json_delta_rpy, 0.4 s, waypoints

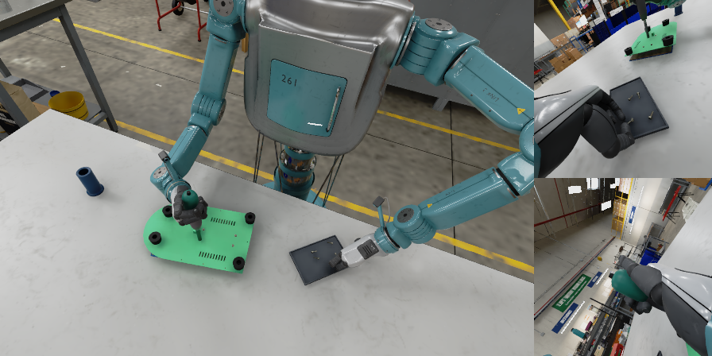R 499 -74 969, -17 90 41, 98 19 -1, 0, tips 65 96 78, 21 32 78, 5 29 63. L 395 234 765, -15 -23 -96, -84 54 0, 1, tips 18 -35 106, 18 -58 108, 6 -43 74. Base. Camera 790 129 1490, -61 -19 -77, -38 92 7

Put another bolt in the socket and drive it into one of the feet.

{"right": {"position": {"x": -0.1, "y": 0.0, "z": -1.7}, "rotation": {"roll": 0.5, "pitch": 0.3, "yaw": 0.0}, "thumb": {"thumb_x": -0.4, "thumb_y": -0.1, "thumb_z": 1.2}, "index": {"index_x": 1.0, "index_y": 1.3, "index_z": -10.6}, "middle": {"middle_x": 0.4, "middle_y": 5.5, "middle_z": -4.7}}, "left": {"position": {"x": -3.0, "y": -3.4, "z": -4.0}, "rotation": {"roll": 0.0, "pitch": 0.0, "yaw": 0.2}, "thumb": {"thumb_x": -0.1, "thumb_y": -0.2, "thumb_z": 0.0}, "index": {"index_x": 0.0, "index_y": 0.3, "index_z": 0.0}, "middle": {"middle_x": 0.0, "middle_y": -0.1, "middle_z": 0.2}}}
